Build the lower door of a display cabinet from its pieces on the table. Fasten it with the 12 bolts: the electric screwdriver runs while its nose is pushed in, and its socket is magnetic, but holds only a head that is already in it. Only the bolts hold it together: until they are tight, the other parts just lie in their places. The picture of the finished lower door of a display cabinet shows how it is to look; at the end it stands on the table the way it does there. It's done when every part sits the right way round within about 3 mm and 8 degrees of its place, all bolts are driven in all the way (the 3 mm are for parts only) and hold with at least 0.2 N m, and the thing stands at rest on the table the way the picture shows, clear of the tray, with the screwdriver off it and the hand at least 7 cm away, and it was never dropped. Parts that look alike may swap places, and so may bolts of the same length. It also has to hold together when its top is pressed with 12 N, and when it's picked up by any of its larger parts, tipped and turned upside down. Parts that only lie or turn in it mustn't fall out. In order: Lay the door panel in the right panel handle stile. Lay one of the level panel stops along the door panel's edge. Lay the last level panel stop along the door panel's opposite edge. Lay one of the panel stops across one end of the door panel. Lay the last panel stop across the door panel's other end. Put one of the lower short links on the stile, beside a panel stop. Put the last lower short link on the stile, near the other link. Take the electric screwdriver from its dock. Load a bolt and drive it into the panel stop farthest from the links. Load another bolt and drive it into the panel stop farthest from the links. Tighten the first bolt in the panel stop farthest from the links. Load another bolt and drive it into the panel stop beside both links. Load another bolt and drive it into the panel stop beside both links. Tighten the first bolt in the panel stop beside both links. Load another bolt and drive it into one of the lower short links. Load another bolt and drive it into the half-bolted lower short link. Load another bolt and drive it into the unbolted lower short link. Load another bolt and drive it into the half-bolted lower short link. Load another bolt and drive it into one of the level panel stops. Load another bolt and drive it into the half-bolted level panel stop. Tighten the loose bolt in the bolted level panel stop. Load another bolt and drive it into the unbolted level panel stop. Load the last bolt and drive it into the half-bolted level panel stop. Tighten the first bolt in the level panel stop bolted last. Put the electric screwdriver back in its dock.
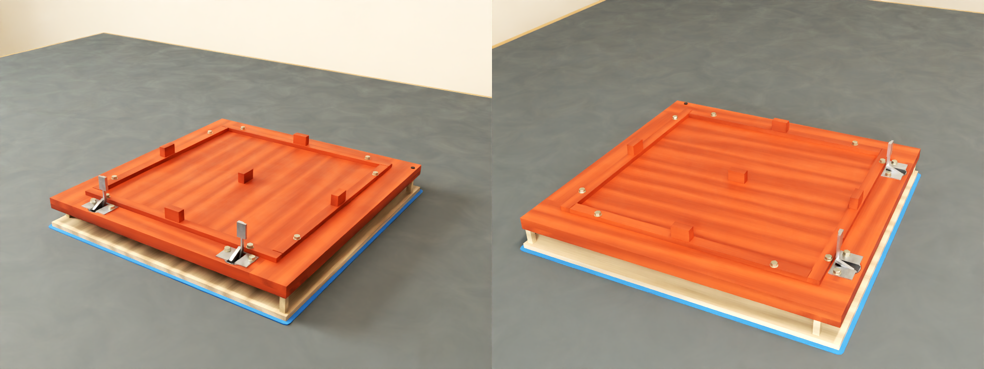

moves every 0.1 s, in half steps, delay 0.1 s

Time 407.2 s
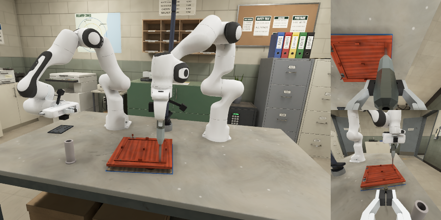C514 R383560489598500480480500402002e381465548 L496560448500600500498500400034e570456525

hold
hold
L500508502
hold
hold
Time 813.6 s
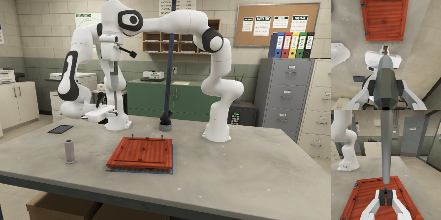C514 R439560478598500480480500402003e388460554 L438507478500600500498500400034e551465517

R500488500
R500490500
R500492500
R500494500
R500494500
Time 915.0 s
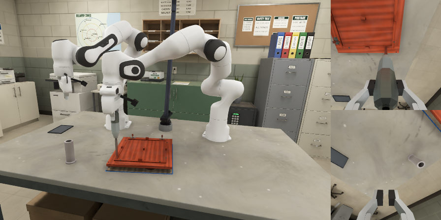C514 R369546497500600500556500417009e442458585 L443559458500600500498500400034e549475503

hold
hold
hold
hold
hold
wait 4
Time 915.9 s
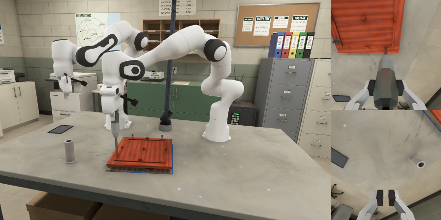C514 R369546497500600500556500417009e442458585 L443559458500600500498500400034e549475503

hold
hold
hold
hold
hold
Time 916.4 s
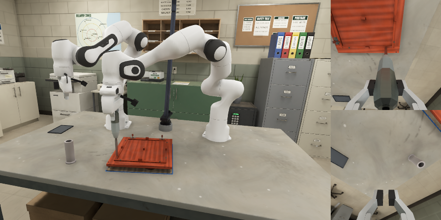C514 R369546497500600500556500417009e442458585 L443559458500600500498500400034e549475503

hold
hold
hold
hold
hold
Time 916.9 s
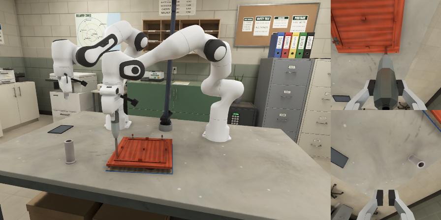C514 R369546497500600500556500417009e442458585 L443559458500600500498500400034e549475503

hold
hold
hold
hold
hold
hold
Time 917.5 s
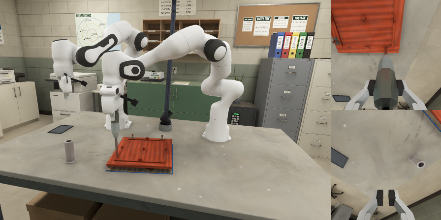C514 R369546497500600500556500417009e442458585 L443559458500600500498500400034e549475503

hold
hold
hold
hold
hold
hold
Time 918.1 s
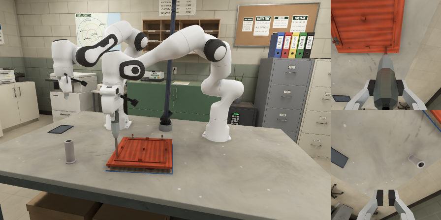C514 R369546497500600500556500417009e442458585 L443559458500600500498500400034e549475503

hold
hold
hold
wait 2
L500508500
hold
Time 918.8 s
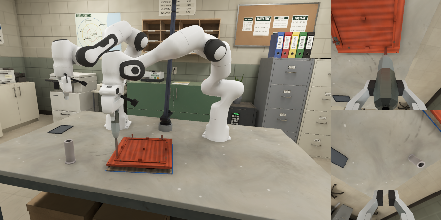C514 R369546497500600500556500417009e442458585 L443559458500600500498500400034e549475503

hold
hold
hold
L502508500
hold
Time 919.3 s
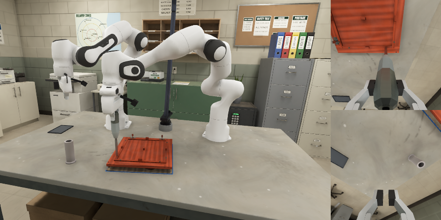C514 R369546497500600500556500417009e442458585 L443559458500600500498500400034e549475503

hold
hold
hold
L500508500
hold
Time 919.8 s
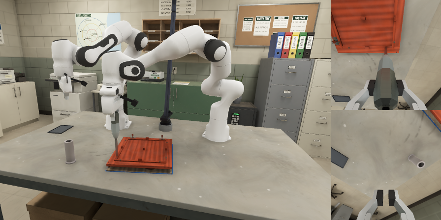C514 R369546497500600500556500417009e442458585 L443559458500600500498500400034e549475503

hold
hold
hold
L500508500
hold
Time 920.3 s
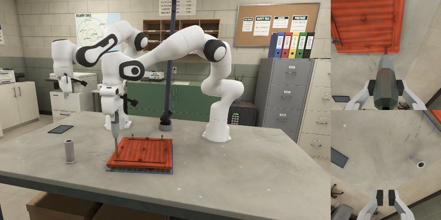C514 R369546497500600500556500417009e442458585 L443560458500600500498500400034e549475503

hold
L502508502
hold
hold
L500508500
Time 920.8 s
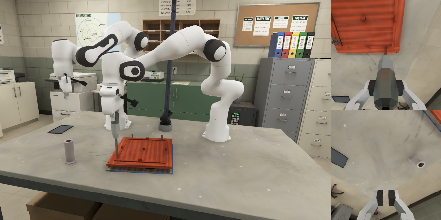C514 R369546497500600500556500417009e442458585 L443560458500600500499500400034e549475503

hold
hold
hold
hold
hold
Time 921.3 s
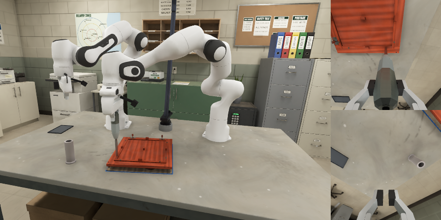C514 R369546497500600500556500417009e442458585 L443560458500600500498500400034e549475503

hold
hold
hold
hold
hold
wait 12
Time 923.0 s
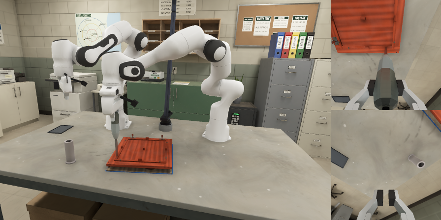C514 R369546497500600500556500417009e442458585 L443560458500600500498500400034e549475503

hold
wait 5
L502502500
L502496502
L502484502
L503472506
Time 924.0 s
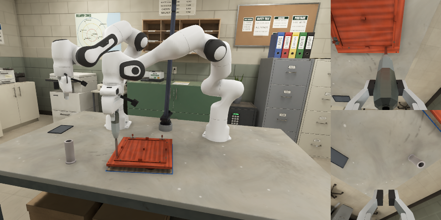C514 R369546497500600500556500417009e442458585 L443559459500600500498500400034e549475503

L508454519
L512448535
L516450555
L519458572
L517470589
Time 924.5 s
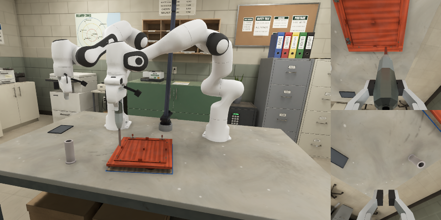C514 R369547497500600500556500417009e442458585 L446549468500600500498500400034e553468509

L512484597
L502500600
L491512595
L486524584e495498509
L485532570
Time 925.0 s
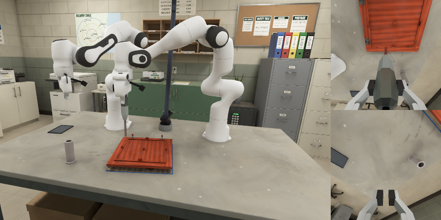C514 R369546497500600500556500417009e442458585 L446548493500600499498499400034e557461522

L487534550
L489530533
L495520513
L498510504
hold
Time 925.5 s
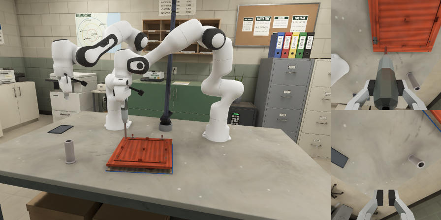C514 R369546497500600500556500417009e442458585 L444556502500600500498500400034e554462521

hold
hold
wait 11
L498502500
L498506500
L500508500
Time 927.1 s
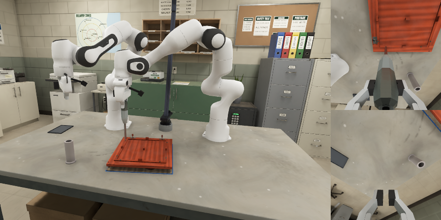C514 R369546497500600500556500417009e442458585 L444557502500600500498500400034e554463520

L500504500
L500504500
L500506500
L500508500
L500506500
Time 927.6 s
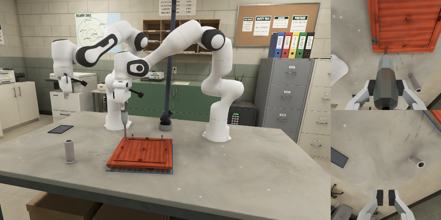C514 R369546497500600500556500417009e442458585 L444559502500600500498500400034e554463520

L502508500
L502510500
hold
hold
hold
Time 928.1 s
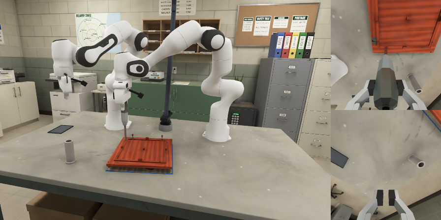C514 R369546497500600500556500417009e442458585 L444559502500600499498500400034e553464519

hold
hold
hold
hold
hold
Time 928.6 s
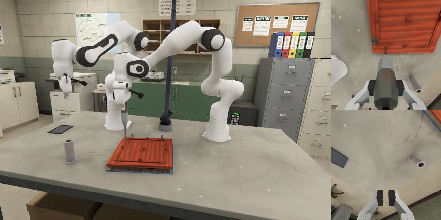C514 R369546497500600500556500417009e442458585 L444559502500600499498499400034e553464519

hold
hold
hold
hold
L500506500
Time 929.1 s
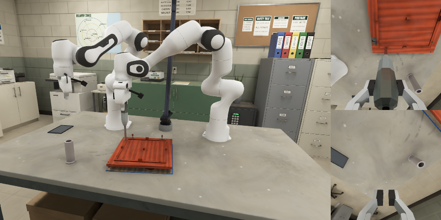C514 R369546497500600500556500417009e442458585 L444559502500600499498499400034e553464519

L500508500
hold
L502508500
hold
hold
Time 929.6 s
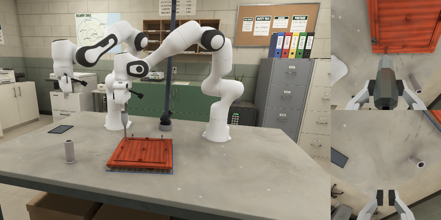C514 R369546497500600500556500417009e442458585 L444560502500600500498500400034e553464519

L500508500
hold
hold
hold
hold
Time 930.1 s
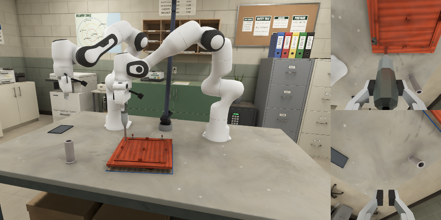C514 R369546497500600500556500417009e442458585 L444560502501600500499500400034e553464519

hold
L502508502
hold
hold
L500508500
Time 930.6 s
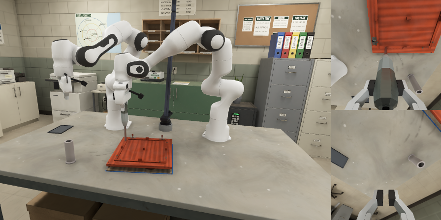C514 R369546497500600500556500417009e442458585 L444560502500600499498499400034e553464519

hold
hold
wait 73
R500500500500500500540
R504500500500496498540 L502506500
R510498497499490494540 L502500500
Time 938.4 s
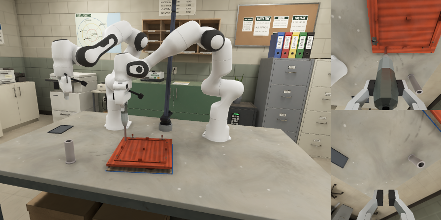C514 R369546497500600500556500417015e442458585 L443560502501600500498500400034e553464519

R521496492497480488533 L502490500
R535494488496468482500 L502476498
R547492485494458477500 L507458489
R555492483491450473500 L514438479
R558494480489446469500 L526436461
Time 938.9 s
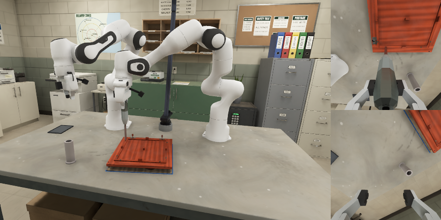C514 R376545495513599499573490432062e438456587 L444555501500600500498500400034e555462521

R560496480487446469500e466488497 L538434442500500502500
R560498480483446470500 L549444427
R560498480479448468500 L554456420
R560500478475450468500 L554472420
R560500476473452469500 L549482427500498500500
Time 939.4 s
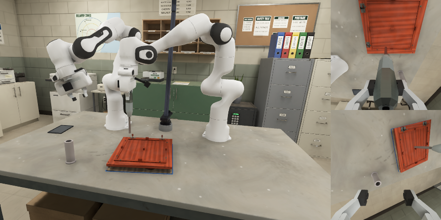C514 R392544490540592498589461478062e428453587 L455541486499600500497500400034e563457528

R558502478471452469500 L536492442
R556502478467454469500 L524498461
R558502480465458469500 L512500479500500500500
R558502480463460470500 L505498491
R558504480461462470500
